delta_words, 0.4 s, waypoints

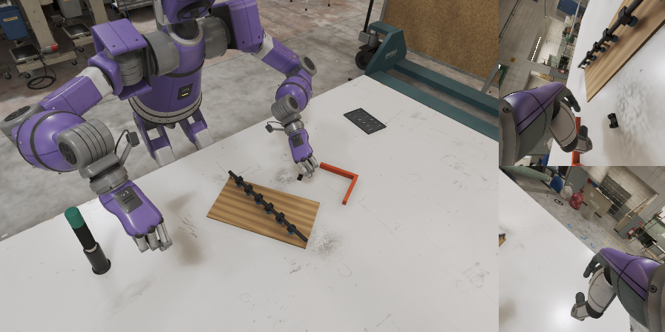R -187 574 389, 0 100 0, 74 0 -68, 21, tips 17 22 106, 17 71 108, 7 44 74, -10 41 66. L 205 787 796, 55 82 -15, 7 13 99, 19, tips 16 -23 106, 17 -70 107, 6 -44 74, -10 -40 66. Base. Camera 1596, 0 69 72, 100 -1 0

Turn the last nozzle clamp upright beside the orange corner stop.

R right 0 open 1t500500501i500499500m500500499r500500500 L left 23 down 12 away 15 cw 18 tipright 22 open 1t500500501i501500500m500500500r500500500
